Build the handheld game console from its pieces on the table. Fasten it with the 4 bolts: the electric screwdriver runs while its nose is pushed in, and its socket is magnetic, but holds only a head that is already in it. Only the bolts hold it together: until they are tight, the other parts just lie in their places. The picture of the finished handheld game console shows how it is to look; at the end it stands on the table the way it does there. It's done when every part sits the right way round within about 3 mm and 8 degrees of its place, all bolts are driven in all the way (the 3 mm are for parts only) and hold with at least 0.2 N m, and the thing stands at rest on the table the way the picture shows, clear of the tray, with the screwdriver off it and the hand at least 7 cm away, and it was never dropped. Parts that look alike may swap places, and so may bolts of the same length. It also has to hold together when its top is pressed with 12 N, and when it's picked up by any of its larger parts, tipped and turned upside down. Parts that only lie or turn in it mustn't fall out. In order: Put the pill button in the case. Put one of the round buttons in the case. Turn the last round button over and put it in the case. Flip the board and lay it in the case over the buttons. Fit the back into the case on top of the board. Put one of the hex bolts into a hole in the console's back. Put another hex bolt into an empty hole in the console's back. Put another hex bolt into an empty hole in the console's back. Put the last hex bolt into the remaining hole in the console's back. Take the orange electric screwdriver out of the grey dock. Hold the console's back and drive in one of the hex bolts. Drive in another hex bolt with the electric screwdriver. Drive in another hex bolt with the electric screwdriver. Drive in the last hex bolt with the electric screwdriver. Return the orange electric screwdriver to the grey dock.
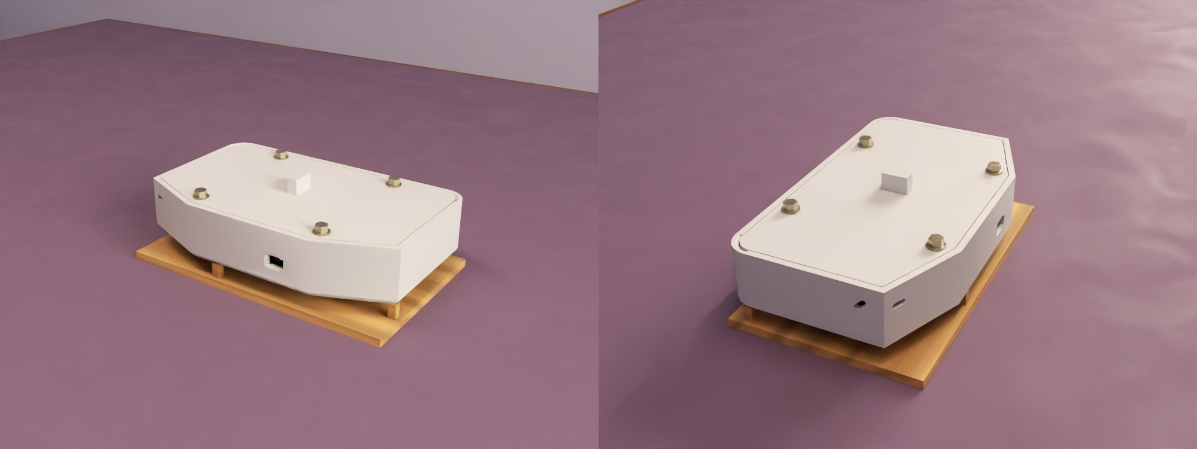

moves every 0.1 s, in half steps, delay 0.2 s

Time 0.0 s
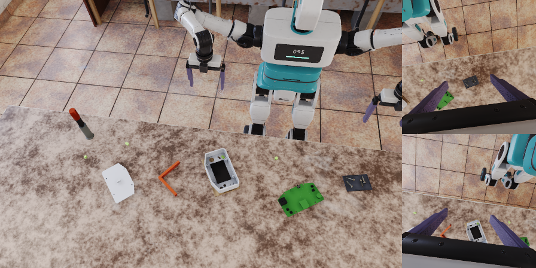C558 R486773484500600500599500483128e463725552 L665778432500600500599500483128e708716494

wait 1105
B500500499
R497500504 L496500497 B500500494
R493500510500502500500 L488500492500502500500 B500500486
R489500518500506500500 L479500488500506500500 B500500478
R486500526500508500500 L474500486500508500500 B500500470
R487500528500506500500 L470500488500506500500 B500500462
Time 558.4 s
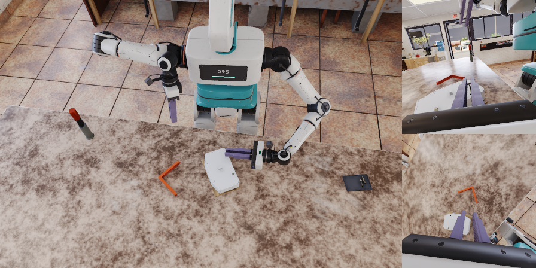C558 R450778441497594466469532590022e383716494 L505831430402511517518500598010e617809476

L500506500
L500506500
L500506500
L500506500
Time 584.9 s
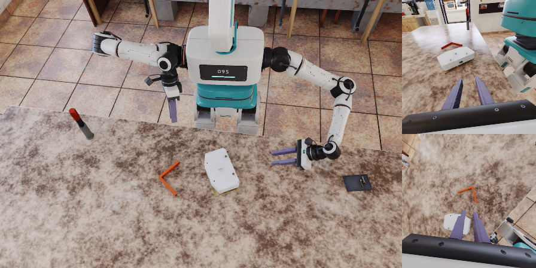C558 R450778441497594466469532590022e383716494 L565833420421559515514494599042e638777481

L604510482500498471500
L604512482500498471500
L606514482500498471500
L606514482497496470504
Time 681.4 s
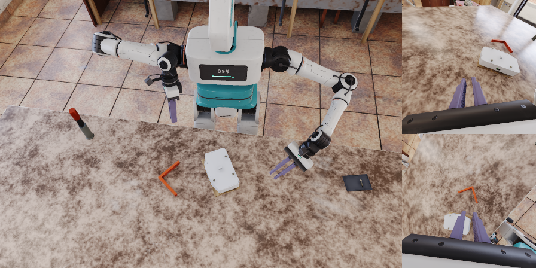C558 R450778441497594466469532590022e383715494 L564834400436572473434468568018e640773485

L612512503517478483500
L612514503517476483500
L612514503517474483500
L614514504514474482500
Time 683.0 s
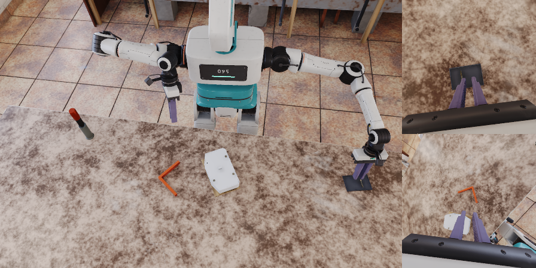C558 R450778441497594466469532590022e383715494 L660849403499598479400497492018e642766487

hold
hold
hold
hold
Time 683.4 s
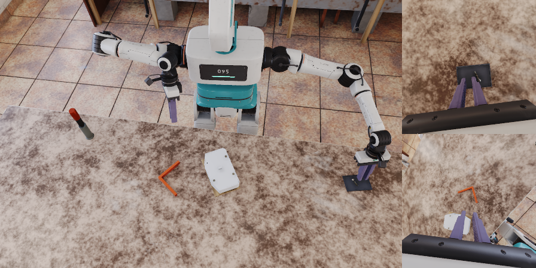C558 R450778441497594466469532590022e383715494 L663850403502598479401500489018e642767487

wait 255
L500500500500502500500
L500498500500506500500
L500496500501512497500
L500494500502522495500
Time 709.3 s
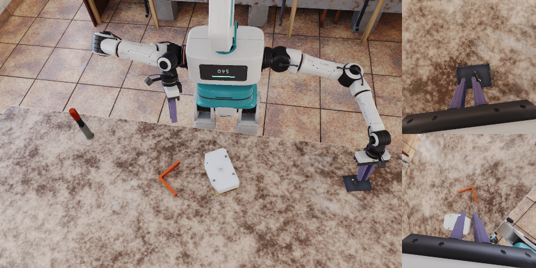C558 R450778441497594466469531590022e383715494 L662850403502598479400500491018e642767487

L499492498501530493500
L499490498501534493500
L498490501500536491500
L498490501500536491500
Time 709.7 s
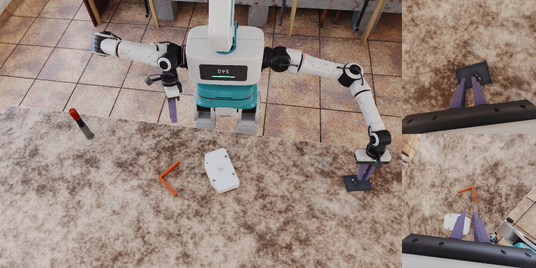C558 R450778441497594466469531590022e383715494 L662848403502598480401505512018e642766487

L498490501503536492500
L499490498503536492500
L497492499501536493500
L498492501501536493500
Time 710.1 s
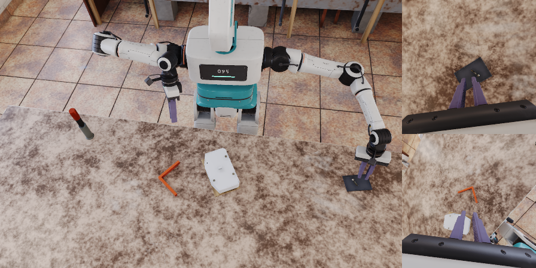C558 R450778441497594466469531590022e383715494 L662846402503598480409511539018e642765487

L498492501500536491500
L496492500502536490500
L495492503503536492500
L496492500501536493500
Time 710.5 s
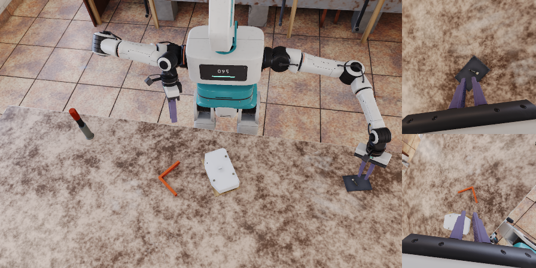C558 R450778441497594466469532590022e383715494 L662844403504598480424516563018e643763488

L496492502501536493500
L494492501503536492500
L492494502503536492500
L491496500503536492500
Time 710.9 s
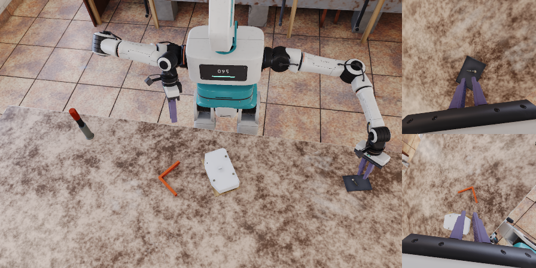C558 R450778441497594466469532590022e383715494 L660842403505598480446519582018e643762489

L492498502503536492500
L491498500501536493500
L492500502503536492500
L492500502503536492500
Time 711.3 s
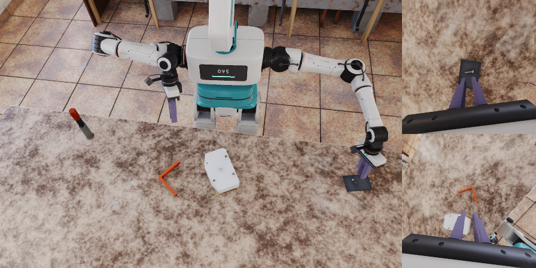C558 R450778441497594466469531590022e383715494 L658842403505598480472520594018e643761489

L491502500503536492500
L492504502503534492500
L492506502501534493500
L494508501501536493500
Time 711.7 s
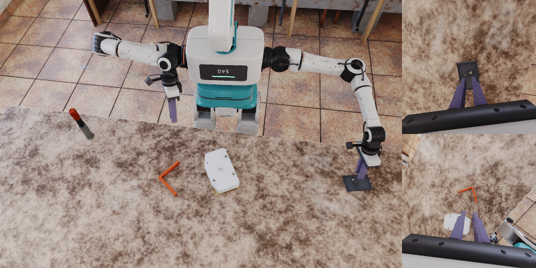C558 R450778441497594466469531590022e383715494 L656842403506598481500519598018e643761489

L496508500503536492500
L496508500503536492500
L496508500503536492500
L498508501503536492500
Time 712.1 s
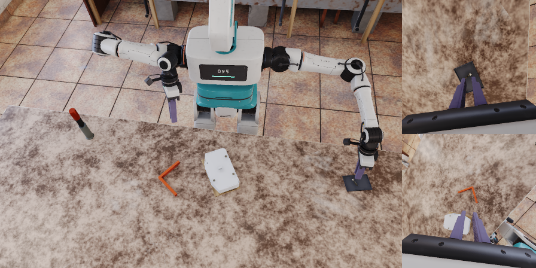C558 R450778441497594466469531590022e383715494 L655844403506598481529517594018e643761489

L498510501503536492500
L498510501503536492500
L496510500503536492500
L496510500503536492500
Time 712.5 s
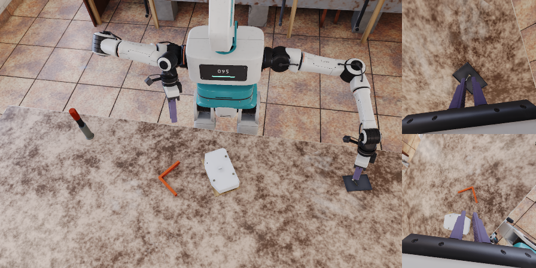C558 R450778441497594466469532590022e383715494 L655846403507598481555512583018e643762489

L498510501503536492500
L500508500503536492500
L500508500503536492500
L500510500503534492500
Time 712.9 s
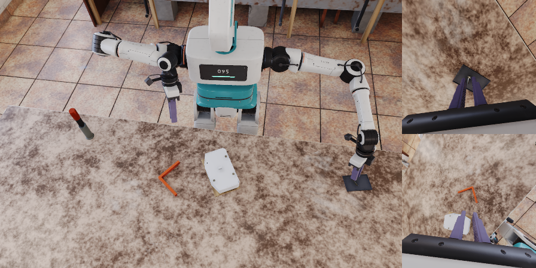C558 R450778441497594466469532590022e383715494 L654848403508598481577506564018e643763489

L500510500503530492500
L500506500502522495500
L500502500501514497500
hold
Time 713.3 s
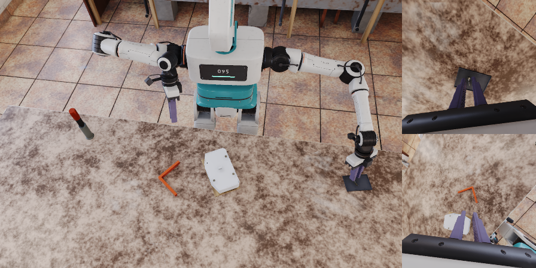C558 R450778441497594466469531590022e383715494 L654850403509598481589501545018e643764489

hold
L500500500500500500500
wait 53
L500502500
L500506500
L500512500
L500518500
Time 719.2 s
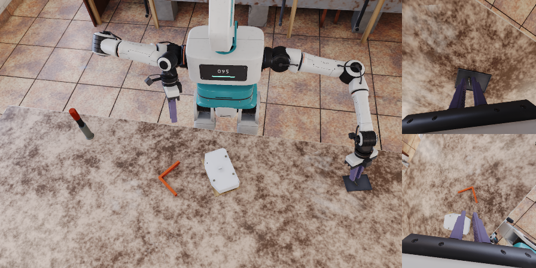C558 R450778441497594466469532590022e383715494 L654850403509598481590500543018e643764488

L500522500
L500520500
L500514500
L500506500
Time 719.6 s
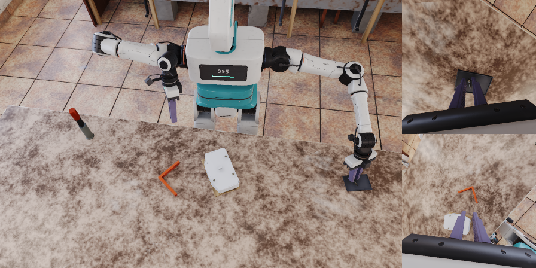C558 R450778441497594466469532590022e383715494 L654854403509598481590500543018e642766488

L500504500
hold
hold
hold
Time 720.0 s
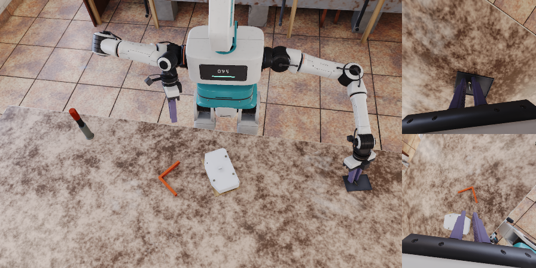C558 R450778441497594466469532590022e383715494 L654855403509598481590500543018e642767488

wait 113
L500502500500500500482
hold
hold
hold
hold
hold
R499500498500500500505
R489498494501500502500 L499496498
R475494489500500504507 L497486499
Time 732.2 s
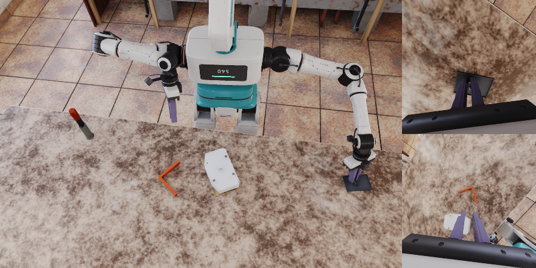C558 R450778441497594466469532590022e383715494 L654855403509598481590500543011e642767488

R449492480499502507500 L488464499500496504500
R422490470501502511513 L475444503501492511500
R404492465501502513500 L450436506500488520500
R397496464500504515506e481534525 L426438508501484526500
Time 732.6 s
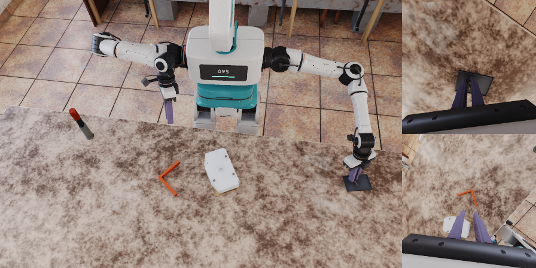C558 R442776437493594466468530590035e380720497 L652850403507598481589502545011e643763489

R396500467500504515500 L408446510502482528500
R398502470500502515507 L397456511502480528500
R394504472500502515500 L391464509503480530500
R393508475499502516506e485530520 L390468509505482529500
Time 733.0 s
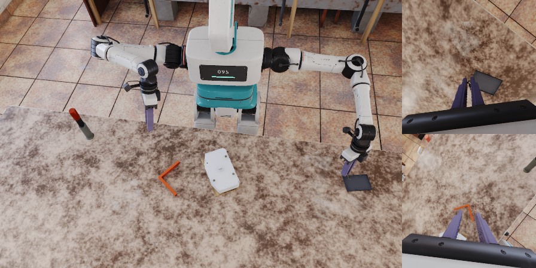C558 R419776430483593468467526591048e375729501 L635837405491598481581518556011e644755492

R393508479499502516500 L389472512505482529500
R392508482500504515505 L387476513505482531500
R390512487501504517500 L387480513507484530500
R390512492501502517504 L388480510507484530500
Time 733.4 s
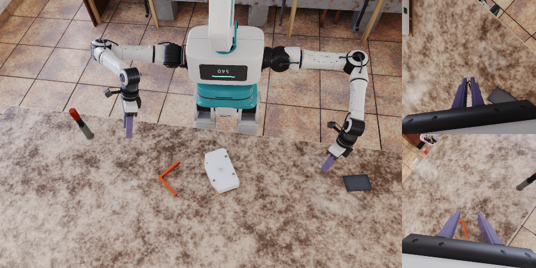C558 R396777425473591468466522591059e372736506 L610830407474595482567532567011e644752492

R391512498500502515500 L388482510509484529500
R393512503500504515500 L389484512511484528500
R396514513500504515500 L387486513511484528500
R397516521499502516500 L389486512511484528500
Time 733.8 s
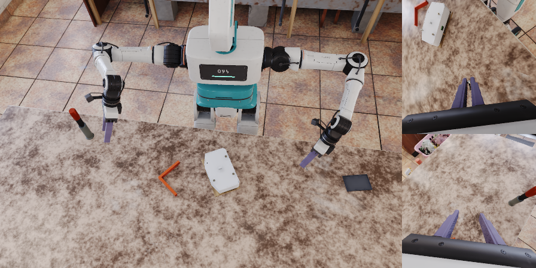C558 R371780424463588470465516592062e370745511 L585826410456588483550539577011e644758490

R401518533499502518500 L389488512513484527500
R407520546501502517500 L389490512514486529500
R417522559502504514500 L389492512514486529500
R426524570502504514500 L388492510514486526500
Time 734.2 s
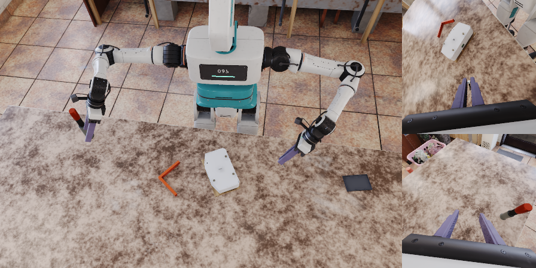C558 R349784430453583472465512593062e370756520 L560823413441579485531540586011e641768485

R440526579500502515500e519578560 L388492510516488526500e474558463
R450526587502502514500 L389494512517488527500
R463526592502504514500e535576565 L389496512517490527500
R474528596502504514500 L391496513517490527500
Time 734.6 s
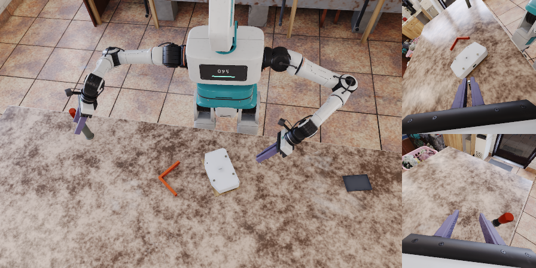C558 R334790446444578473466508594062e374772533 L535822415427567487515534593011e635782478

R482532594502504514500e553564570 L391500513519490526500
R486534588504504514500 L391504513519490526500
R489528567502504510500 L393510512519492526500
R493518543501502506500e532504545 L396516513520494524500
